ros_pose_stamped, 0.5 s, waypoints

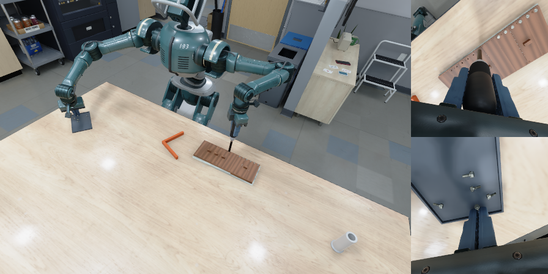R 510 -382 778, -22 -31 -93, 82 -57 0, 2. L 288 451 930, 0 0 -100, 73 68 0, 33. Base. Camera 1007 639 1612, -64 -29 -71, -49 87 9
right_pose: {position: {x: 0.5104, y: -0.3823, z: 0.7782}, orientation: {x: 0.869, y: 0.456, z: -0.171, w: 0.090}}
right_gripper: {position: 0.0016}
left_pose: {position: {x: 0.2876, y: 0.4506, z: 0.9297}, orientation: {x: 0.400, y: 0.916, z: 0.002, w: 0.001}}
left_gripper: {position: 0.0326}
base: {forward: 0.0000, left: 0.0000, turn_left: 0.000}

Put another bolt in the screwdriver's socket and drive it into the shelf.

right_pose: {position: {x: 0.5003, y: -0.3383, z: 0.8075}, orientation: {x: 0.864, y: 0.479, z: -0.147, w: 0.045}}
right_gripper: {position: 0.0000}
left_pose: {position: {x: 0.2866, y: 0.4506, z: 0.9243}, orientation: {x: 0.400, y: 0.916, z: 0.002, w: 0.001}}
left_gripper: {position: 0.0000}
base: {forward: 0.0000, left: -0.0001, turn_left: 0.000}
